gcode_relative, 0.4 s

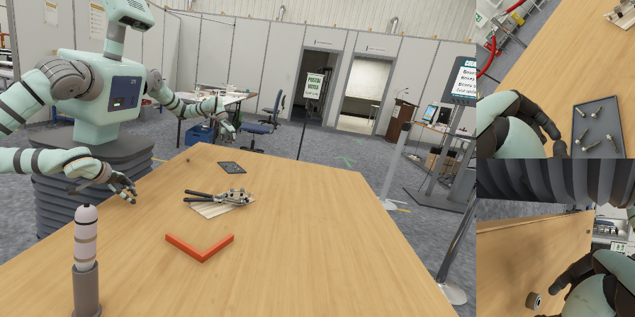R 291 -230 24, 68 17 -72, -24 97 0, 16, tips 13 19 104, 13 59 105, 5 37 62. L 462 300 113, 0 0 -100, -97 25 0, 0, tips 15 -32 90, 15 -47 91, 6 -37 62. Base. Camera 739 -945 449, -16 94 -30, 97 21 14

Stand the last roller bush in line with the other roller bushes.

T1 G91 G1 X0.7 Y-0.3 Z-11.8 A0.0 B-0.4 C0.0 S15.8
